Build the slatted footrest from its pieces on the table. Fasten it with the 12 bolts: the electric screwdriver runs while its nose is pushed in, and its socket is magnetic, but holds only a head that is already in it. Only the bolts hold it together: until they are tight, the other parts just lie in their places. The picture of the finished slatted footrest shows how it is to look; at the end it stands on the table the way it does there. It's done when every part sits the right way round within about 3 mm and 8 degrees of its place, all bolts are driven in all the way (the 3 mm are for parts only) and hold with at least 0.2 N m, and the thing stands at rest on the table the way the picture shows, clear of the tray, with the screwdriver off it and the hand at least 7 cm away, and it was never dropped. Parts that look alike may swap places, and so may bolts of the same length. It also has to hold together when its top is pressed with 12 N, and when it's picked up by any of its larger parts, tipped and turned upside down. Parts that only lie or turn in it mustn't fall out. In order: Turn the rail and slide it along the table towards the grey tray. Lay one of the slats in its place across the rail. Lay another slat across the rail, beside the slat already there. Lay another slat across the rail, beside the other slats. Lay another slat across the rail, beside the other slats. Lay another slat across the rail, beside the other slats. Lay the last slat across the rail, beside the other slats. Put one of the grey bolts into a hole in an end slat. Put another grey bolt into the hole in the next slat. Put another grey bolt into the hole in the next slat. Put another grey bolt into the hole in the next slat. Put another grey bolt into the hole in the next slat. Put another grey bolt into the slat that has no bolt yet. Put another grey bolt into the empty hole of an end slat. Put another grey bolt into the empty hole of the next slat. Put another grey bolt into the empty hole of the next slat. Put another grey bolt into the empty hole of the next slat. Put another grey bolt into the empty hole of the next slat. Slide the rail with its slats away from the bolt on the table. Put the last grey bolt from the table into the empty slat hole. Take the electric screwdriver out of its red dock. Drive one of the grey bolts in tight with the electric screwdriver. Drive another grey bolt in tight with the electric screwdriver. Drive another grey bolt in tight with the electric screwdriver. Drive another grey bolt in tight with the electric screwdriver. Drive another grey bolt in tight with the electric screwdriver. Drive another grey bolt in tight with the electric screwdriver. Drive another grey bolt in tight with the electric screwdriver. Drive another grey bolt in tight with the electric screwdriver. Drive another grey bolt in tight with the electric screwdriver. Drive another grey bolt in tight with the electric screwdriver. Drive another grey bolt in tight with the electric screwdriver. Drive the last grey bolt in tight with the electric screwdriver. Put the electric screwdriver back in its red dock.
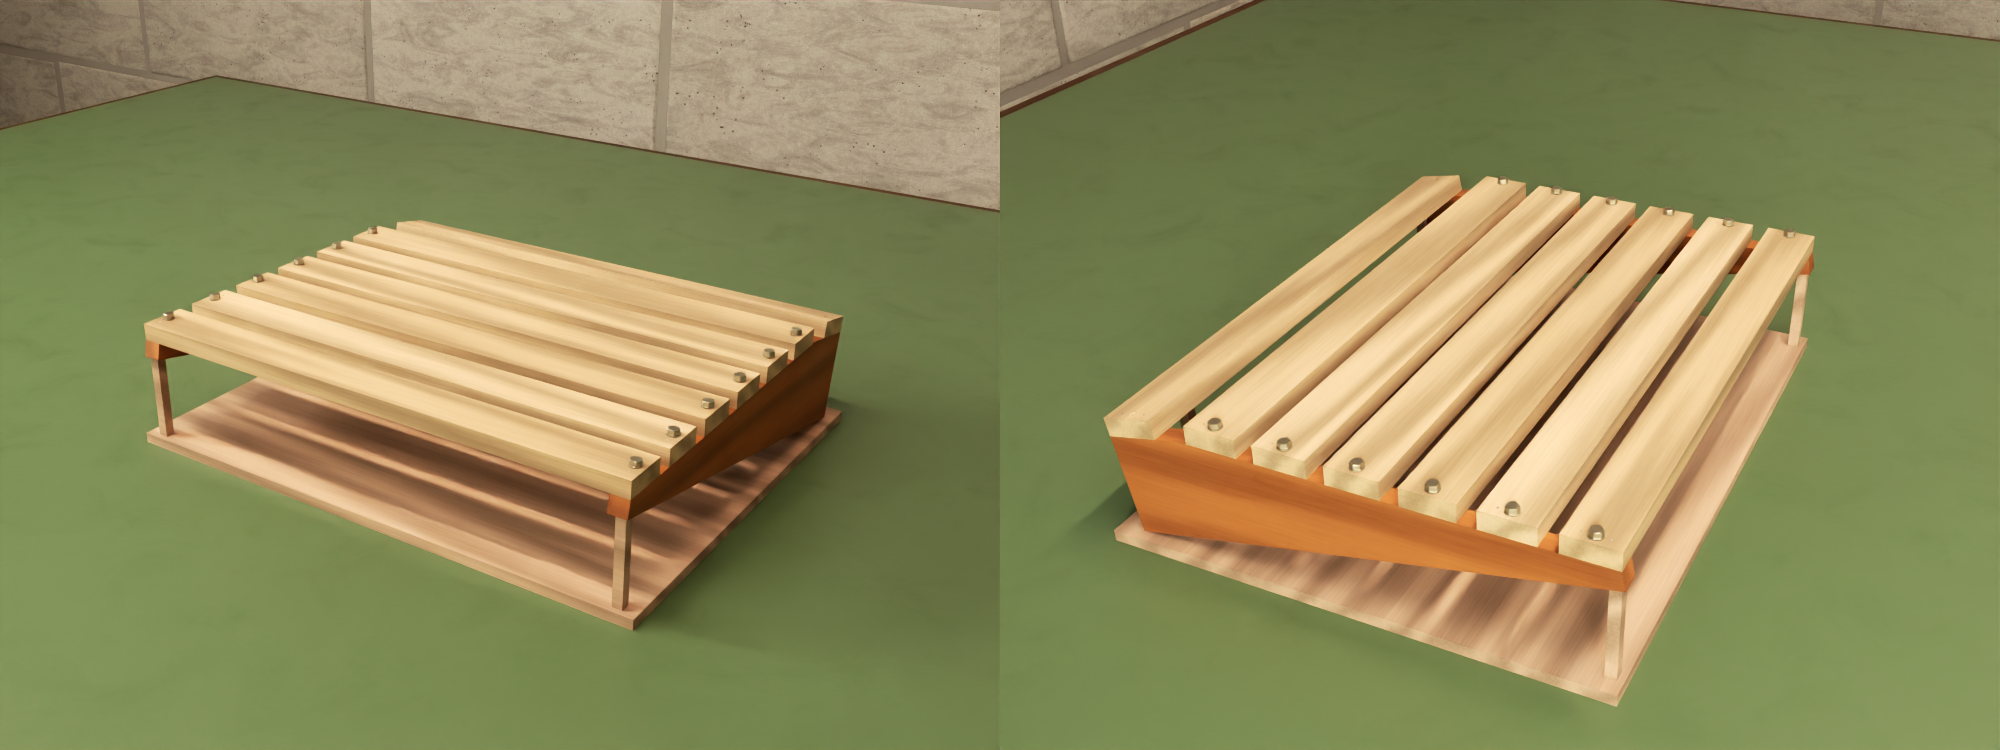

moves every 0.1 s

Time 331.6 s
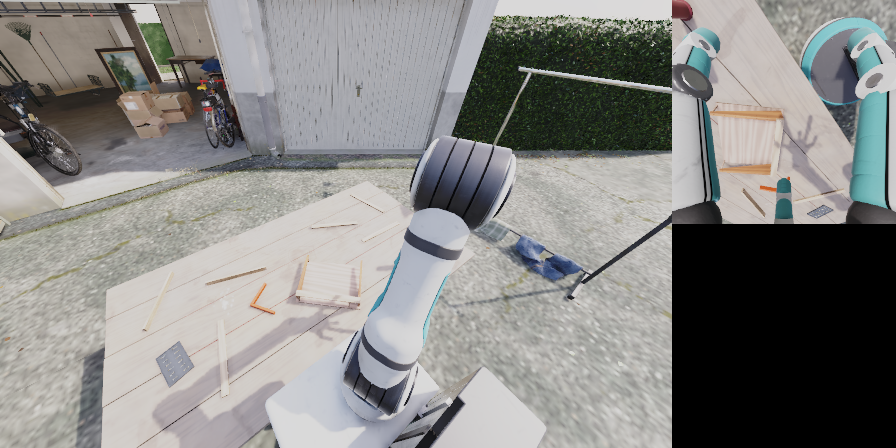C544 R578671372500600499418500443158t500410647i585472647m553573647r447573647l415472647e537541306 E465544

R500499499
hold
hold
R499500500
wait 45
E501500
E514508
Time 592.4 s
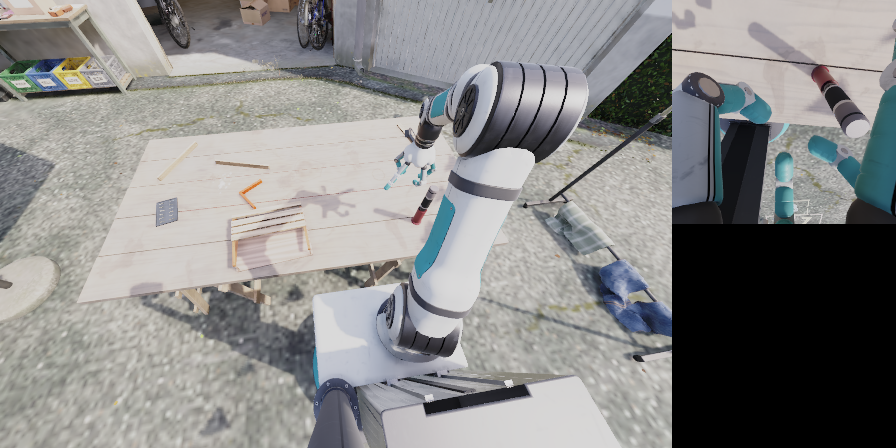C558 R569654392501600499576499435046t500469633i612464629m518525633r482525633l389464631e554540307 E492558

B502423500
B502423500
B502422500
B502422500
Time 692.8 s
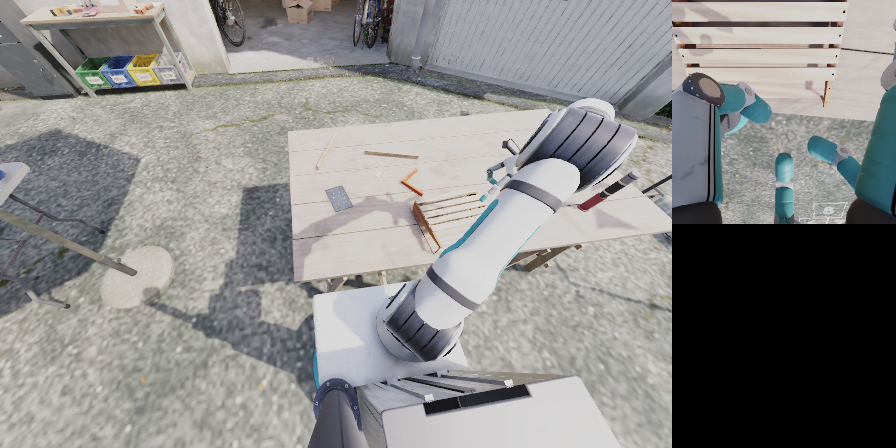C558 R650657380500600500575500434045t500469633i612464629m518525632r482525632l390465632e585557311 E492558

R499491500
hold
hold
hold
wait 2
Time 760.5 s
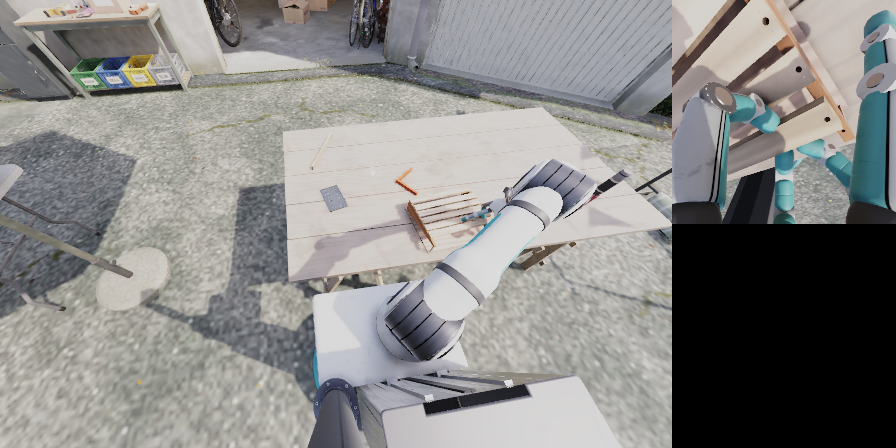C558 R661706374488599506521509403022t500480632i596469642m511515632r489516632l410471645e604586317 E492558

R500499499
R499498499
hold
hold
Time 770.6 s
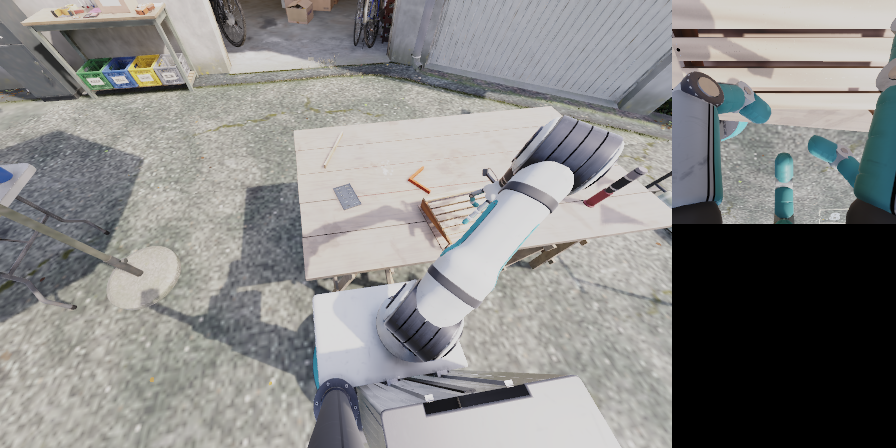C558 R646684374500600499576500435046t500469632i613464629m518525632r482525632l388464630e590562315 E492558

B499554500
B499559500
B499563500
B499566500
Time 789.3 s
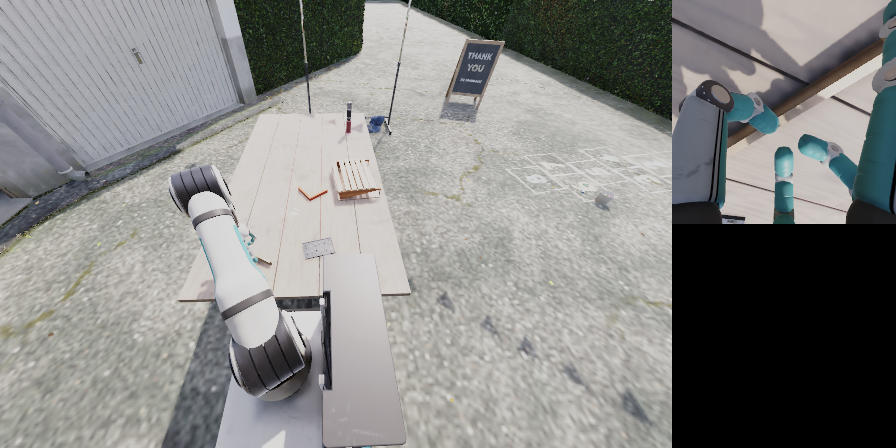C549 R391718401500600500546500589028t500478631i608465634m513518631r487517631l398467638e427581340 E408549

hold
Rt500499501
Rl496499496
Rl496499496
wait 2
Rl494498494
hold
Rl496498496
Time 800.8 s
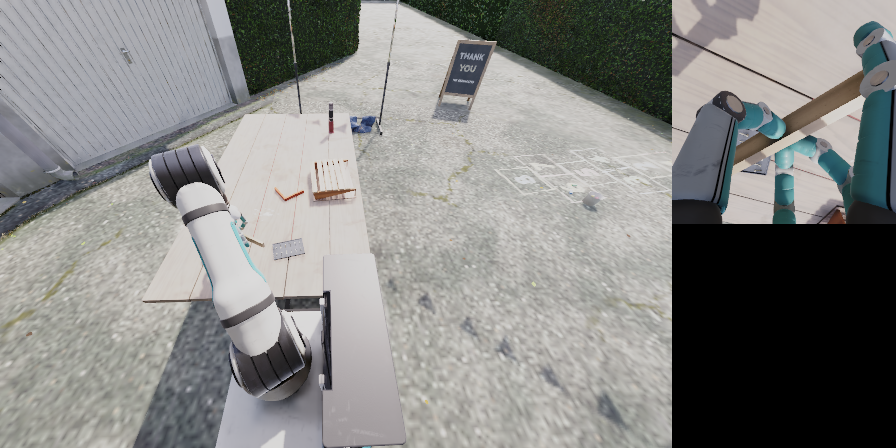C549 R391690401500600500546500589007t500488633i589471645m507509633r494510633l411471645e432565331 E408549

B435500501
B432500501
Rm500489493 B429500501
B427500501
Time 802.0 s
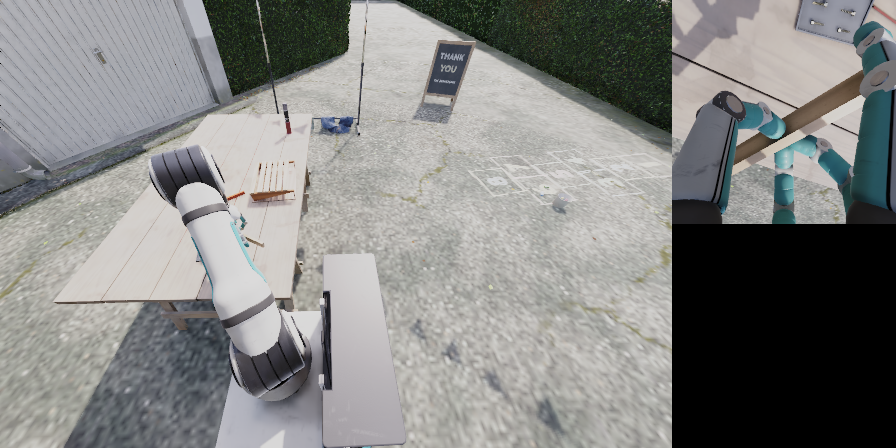C549 R391690401500600500546500589007t500488633i589471645m507509633r493509633l411471645e428565331 E408549

B435500501
B439500501
B443500501
B448500500
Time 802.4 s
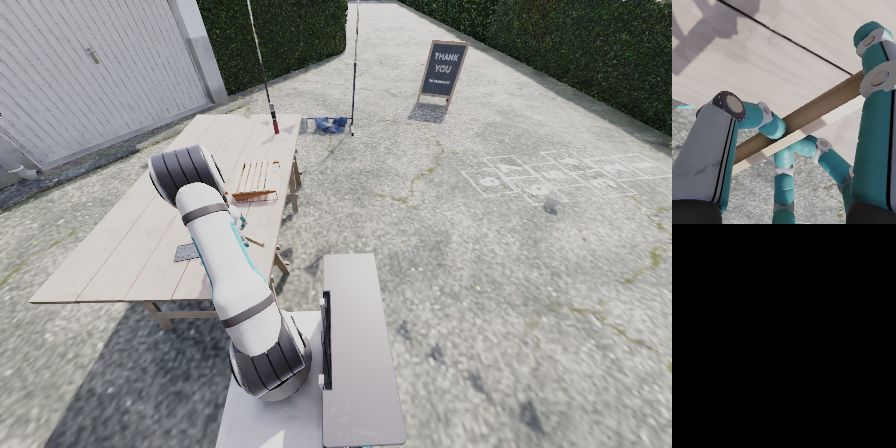C549 R390690401500600500546500589007t500488633i589471645m507509633r493509633l411471645e429565331 E408549

B453500500
B458500501
B464500501
B470500500
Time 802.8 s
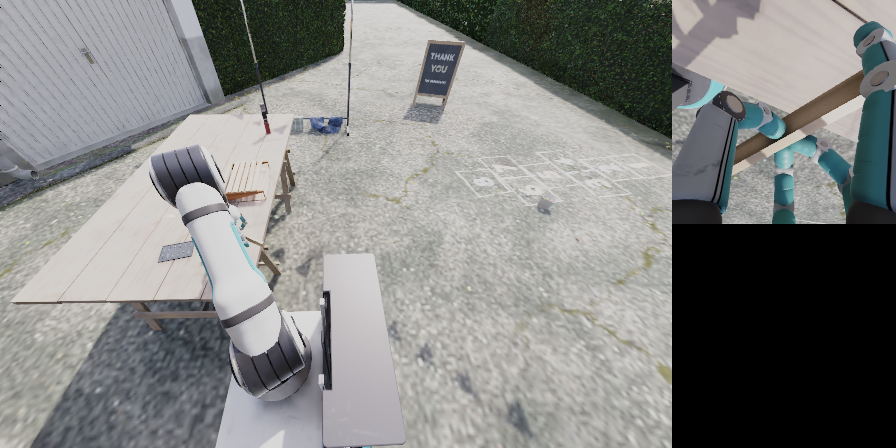C549 R390690401500600500546500589007t500488633i589471645m507509633r493509633l411471645e430565331 E408549

B476500500
B482500500
Rt500511491 B488500500
hold
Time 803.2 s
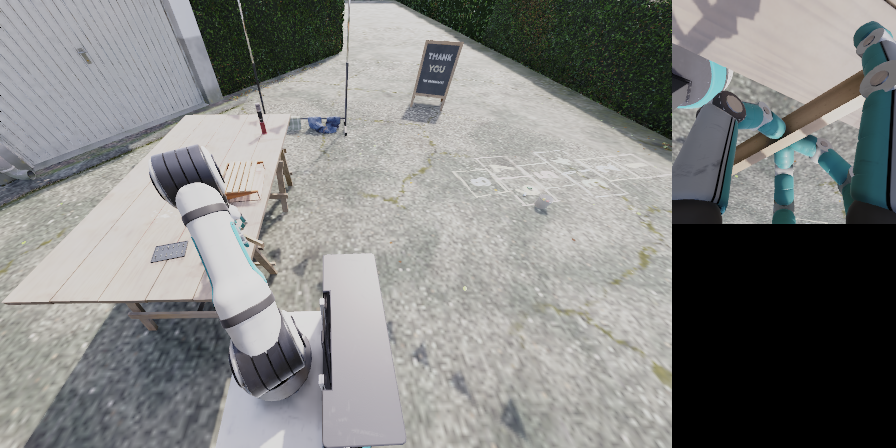C549 R390690401500600500546500589007t500488633i589471645m507509633r493509633l411471645e431565331 E408549

B499497500
B500492500
B500485500
B500479500
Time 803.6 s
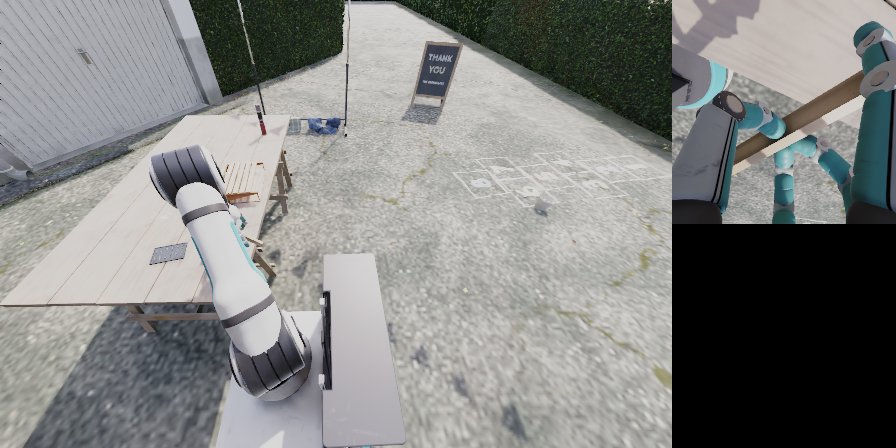C549 R391690401500600500546500589007t500488633i589471645m507509633r493509633l411471645e432565331 E408549

B500472500
B499467500
B499461500
B499456500
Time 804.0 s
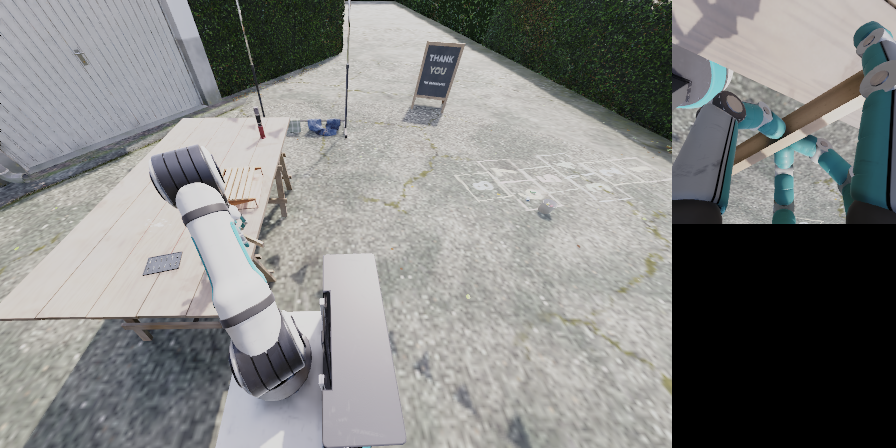C549 R391690401500600500546500589007t500488633i589471645m507509633r493509633l411471645e432565332 E408549

B499451500
B499447500
B499443500
B499440500
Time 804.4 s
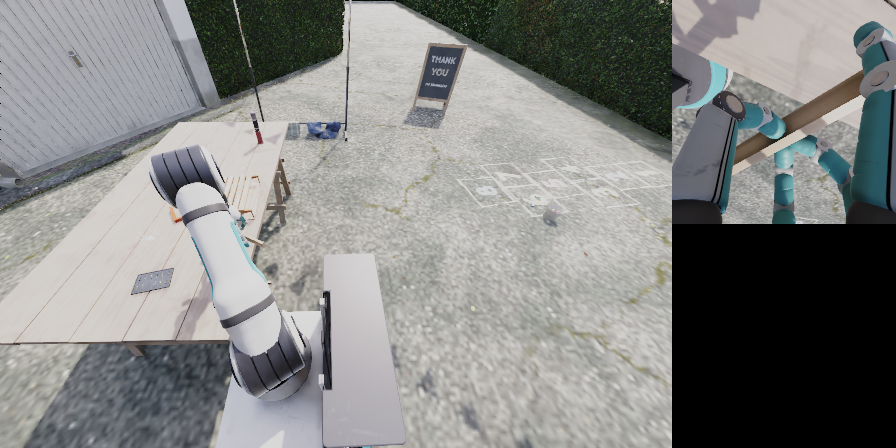C549 R391690401500600500546500589007t500488633i589471645m507509633r493509633l411471645e432565329 E408549

B499437500
B499435500
Rr500491495 B499434500
B499433500
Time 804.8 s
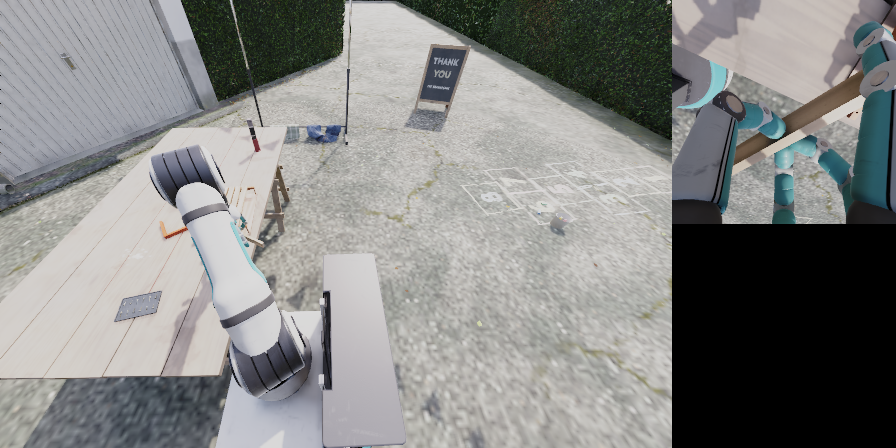C549 R391690401500600500546500589007t500488633i589471645m507509633r493509633l411471645e432565328 E408549

B499433500
B499433500
B499435500
B499436500
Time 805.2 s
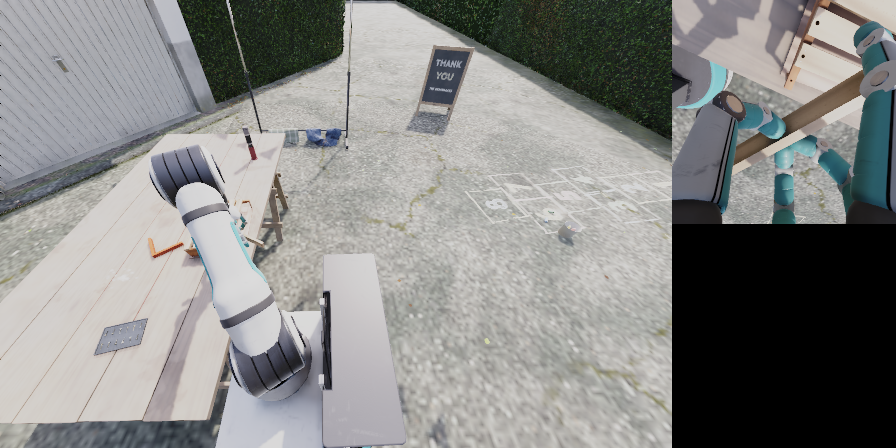C549 R391690401500600500546500589007t500488633i589471645m507509633r493509633l411471645e432565328 E408549

B499439500
B499441500
B499445500
B499449500
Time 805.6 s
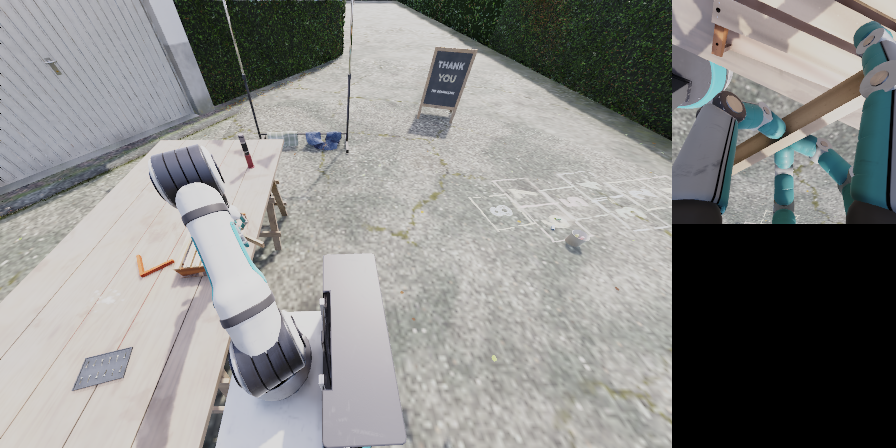C549 R391690400500600500546500589007t500488633i589471645m507509633r493509633l411471645e432565328 E408549

B500454500
B500459500
B499464500
B499470500
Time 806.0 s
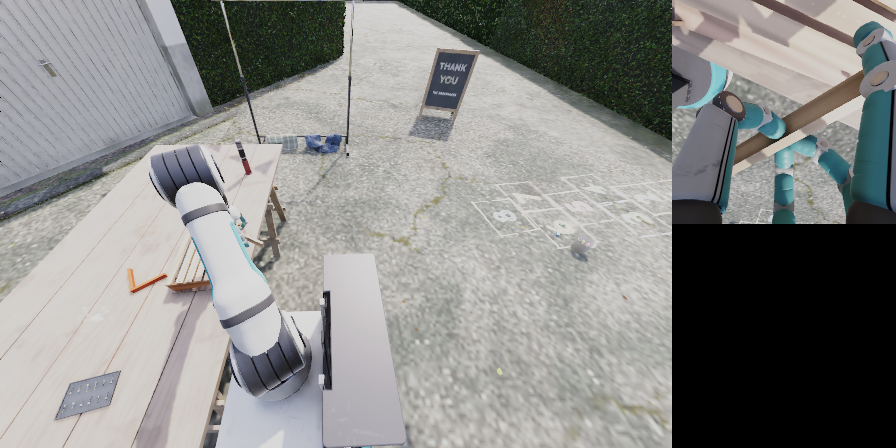C549 R391690400500600500546500589007t500488633i589471645m507509633r493509633l411471645e432565331 E408549

B500476500
B500482500
B500489500
B500495500
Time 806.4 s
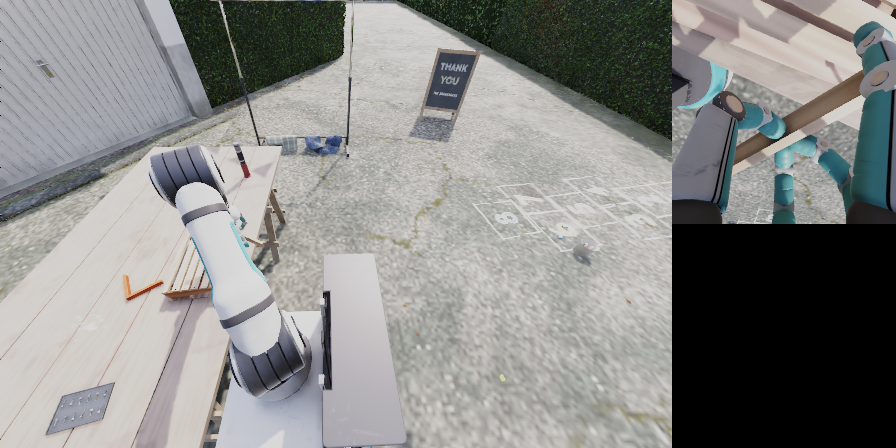C549 R391690400500600500546500589007t500488633i589471645m507509633r493509633l411471645e432565330 E408549

hold
hold
hold
hold
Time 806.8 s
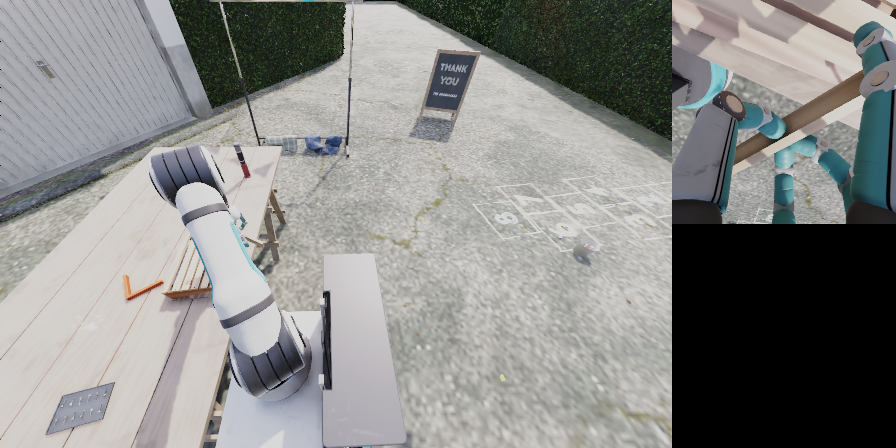C549 R391690401500600500546500589007t500488633i589471645m507509633r493509633l411471645e432565331 E408549

hold
Rr499491495
Rm500489493
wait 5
E507501
E526502
E555504
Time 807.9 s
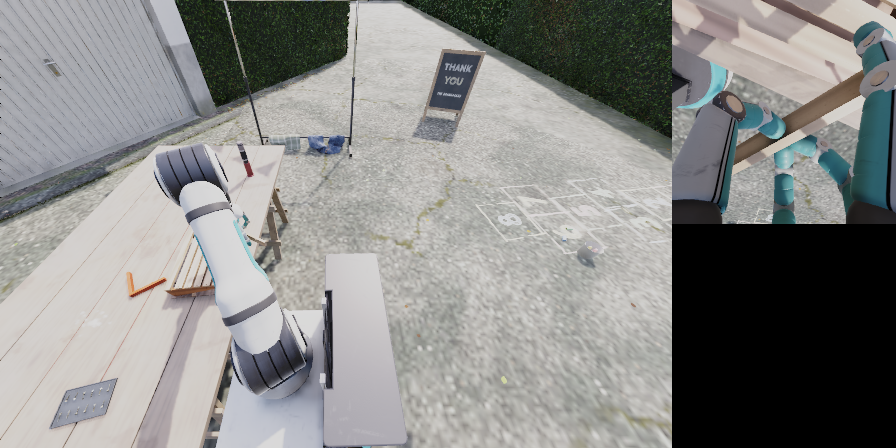C549 R396690404500600500548500588007t500488633i589471645m507509633r493509633l411471645e435565333 E410549

E587506
E617509
E640510
E655511
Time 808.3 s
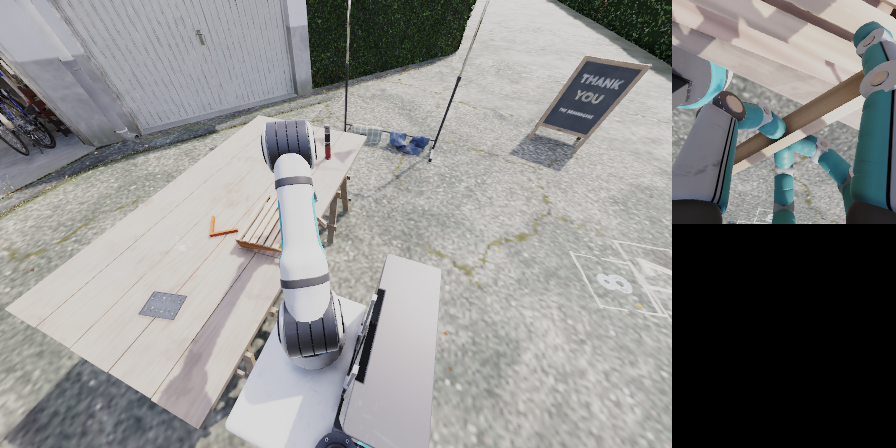C551 R480689431500600500581500559007t500488633i589471645m507509633r493509633l411471645e486564350 E435551

E660511
E654511
E638510
E614508
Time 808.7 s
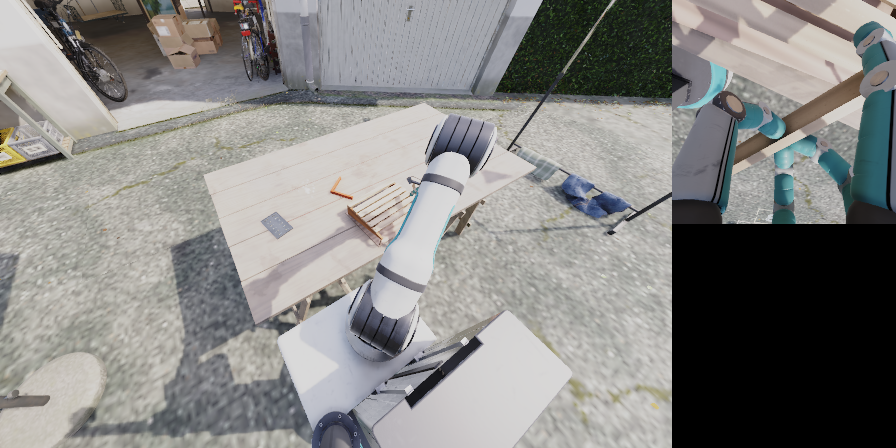C554 R609688399500600500600500497007t500488633i589471645m507509633r493509633l411471645e564563332 E473553

E583506
E549504
hold
hold
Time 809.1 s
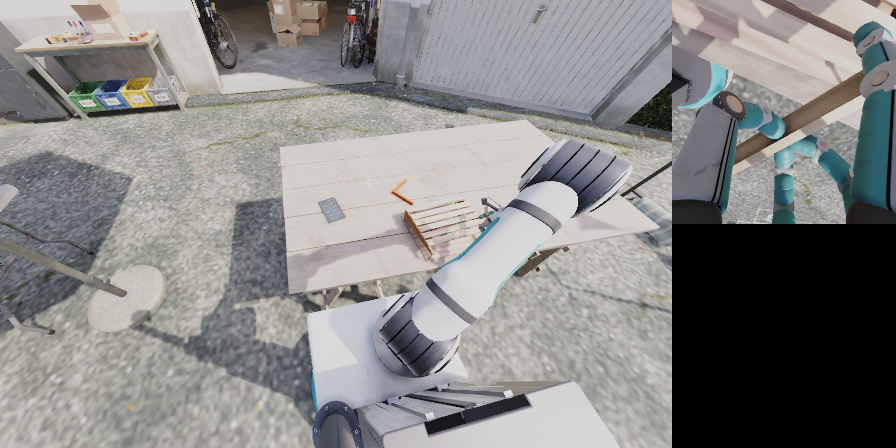C555 R653688362500600500595500469007t500488633i589471645m507509633r493509633l411471645e591563310 E489555

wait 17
Rt500511490
hold
hold
hold
hold
hold
hold
hold
hold
hold
hold
Rm501489493
R500499499501501500500
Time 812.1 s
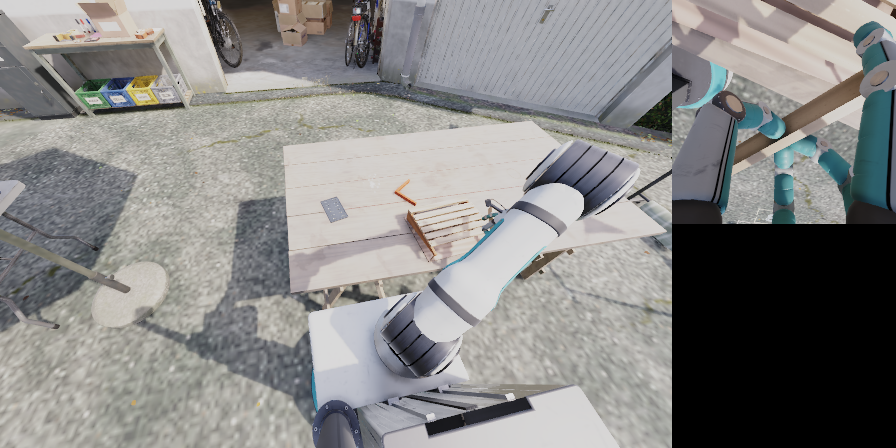C555 R654688360500600500595500468007t500488633i589471645m507509633r493509633l411471645e591563309 E489555

R502498501504504501500
R505498504508509503500
R510497507514516506500
R513498509520522510500
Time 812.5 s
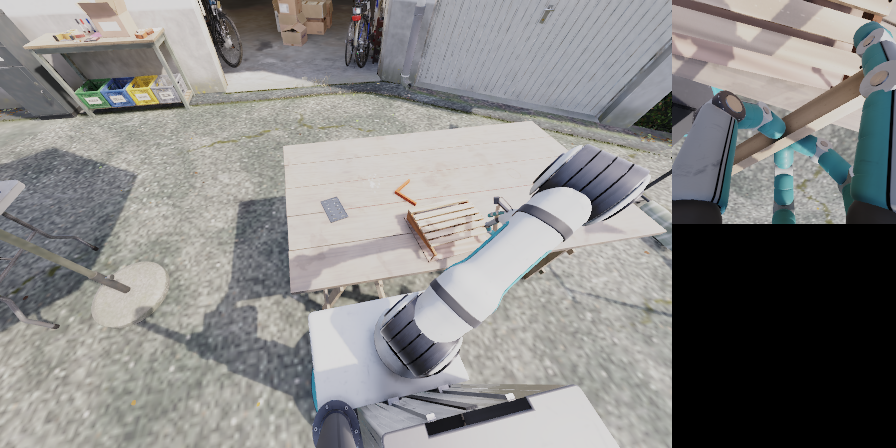C555 R657688363495599515587512453007t500488633i589471645m507509633r493509633l411471645e594563307 E489555

R517497511525528515500
R520497514527531519500
R522496515527531522500
R521496515527529524500
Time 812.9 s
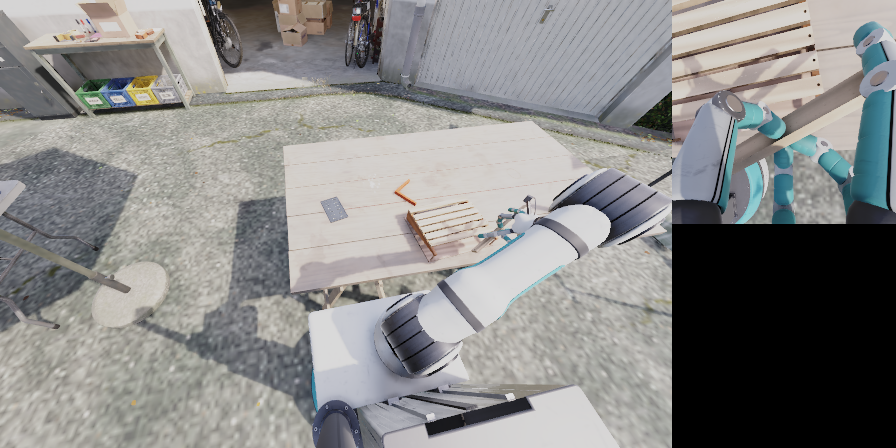C555 R665686371484582555552554434008t500488633i589471645m507509633r493509633l411471645e603569300 E489555

R518497514524524524500
R515498512520519522500
R510499509515513517500
R506499506510508511500
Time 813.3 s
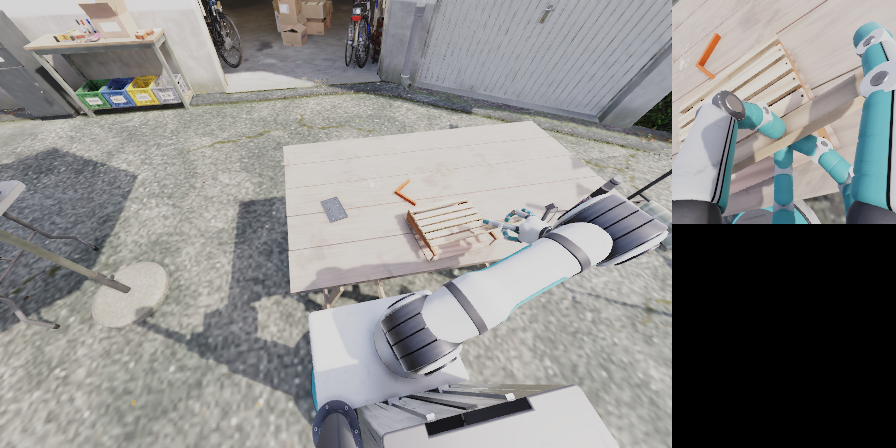C555 R670685376481562576519579441008t500488633i589471645m507509633r493509633l411471645e611580297 E489555

R502498503505504505500
R500499500
hold
hold
Rm500490493
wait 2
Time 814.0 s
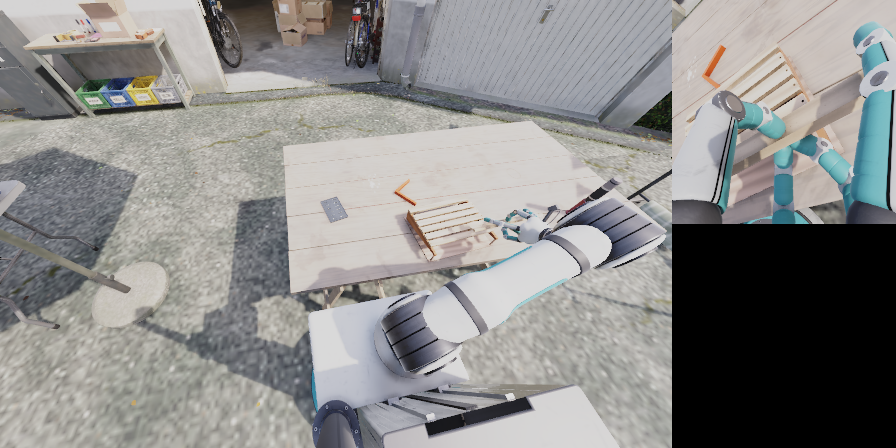C555 R671685377481557580514582444008t500488633i589471645m507509633r493509633l411471645e612582297 E489555

hold
Rr500492495
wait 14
Rr501492495
hold
hold
hold
hold
hold
hold
hold
hold
Rm499490493
hold
Rt500511491
hold
R498499499
R495501498501500500500
R490503497503500501500
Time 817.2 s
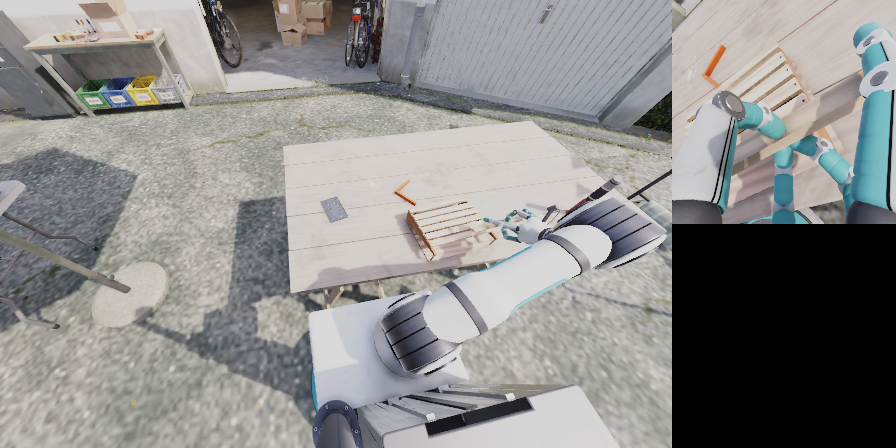C555 R671685377481557580514582444008t500488633i589471645m507509633r493509633l411471645e612582297 E489555

R483508495505500501500
R479511494506500501500
R475513491507500502500
R474513490507499502500
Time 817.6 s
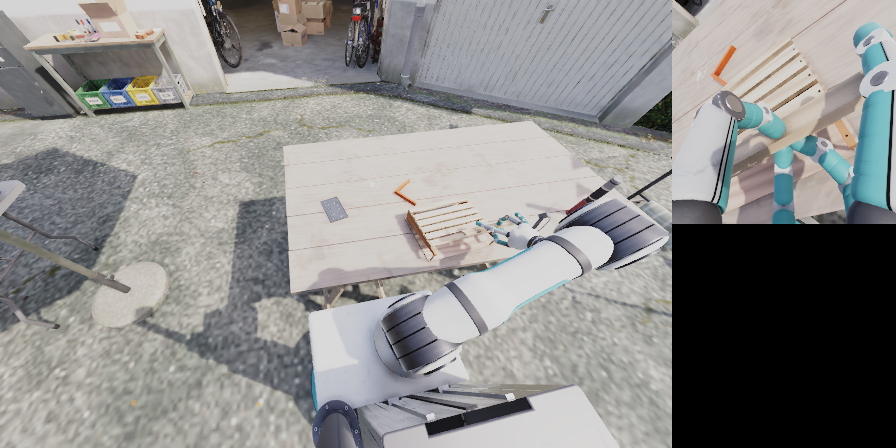C555 R662690374480550584512587452008t500488633i589471645m507509633r493509633l411471645e613582296 E489555

R472514490507499502500
R472515491508500502500
R472516492508500502500
R472516492508499502500
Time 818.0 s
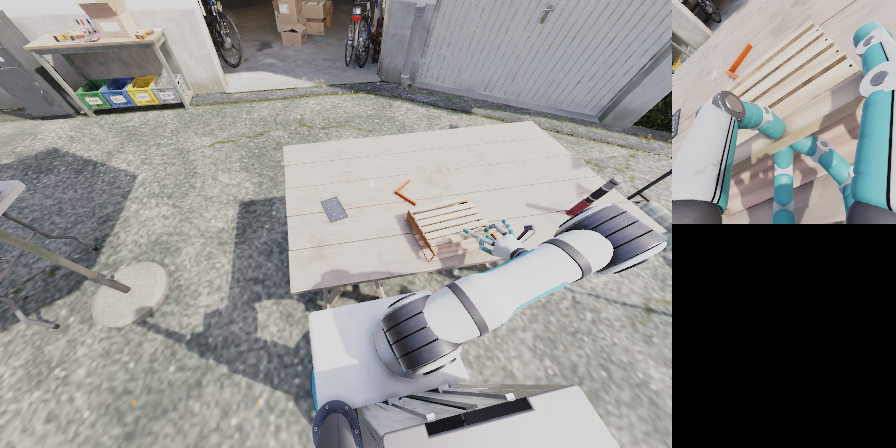C555 R652695371478541589510591461008t500488633i589471645m507509633r493509633l411471645e614585295 E489555

R472514492507499502500
R474514492507499502500
R478513494506499502500
R483512496505500502500
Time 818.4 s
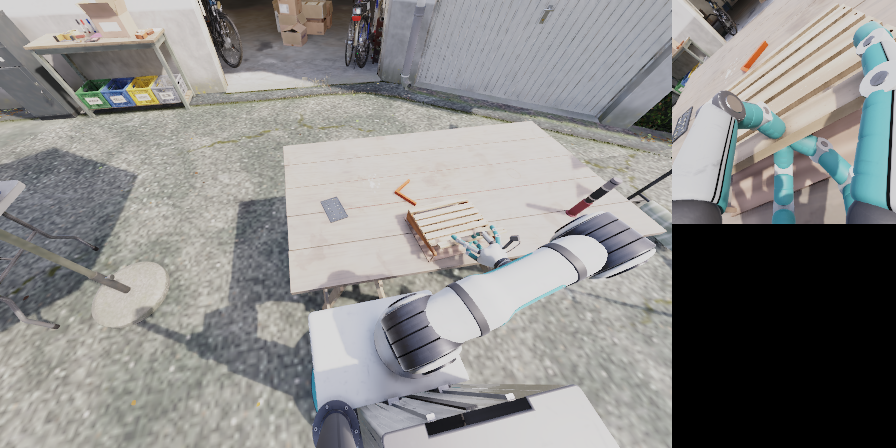C555 R641701369476530592508595471008t500488633i589471645m507509633r493509633l411471645e617590295 E489555

R490507498r502492495
R494504499
R498501500
hold
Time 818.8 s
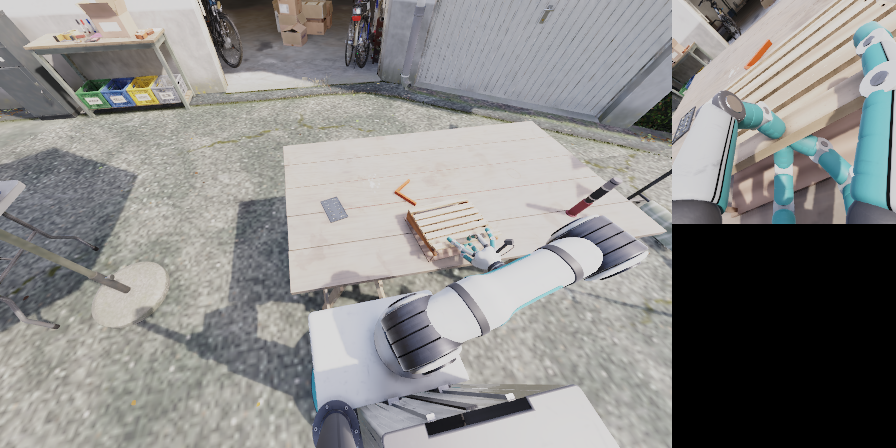C555 R637704368476527593506596474008t500488633i589471645m508509633r493509633l411471645e617593296 E489555

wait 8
Rr502492494
hold
hold
hold
hold
R499500499
R499503499500499500500
